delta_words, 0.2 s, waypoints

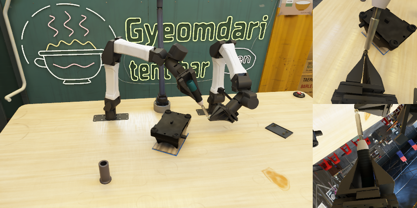R 179 498 952, 56 41 -72, 80 -47 37, 32. L 257 623 963, -70 63 -34, -33 14 93, 3. Camera 761, 0 49 87, 100 -1 0

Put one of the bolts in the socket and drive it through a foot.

R right 0 close 10 L up 1 near 1 tipaway 0 close 3
